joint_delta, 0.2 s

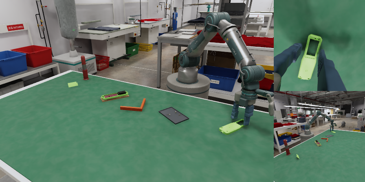R joints -42 39 87 2 47 73, 501 436 30, 6 9 -99, 53 84 11, 52. Torso joints 14. Base. Camera 1448 383 588, -78 -47 -43, -50 86 -2

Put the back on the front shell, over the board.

R500501500500498500500
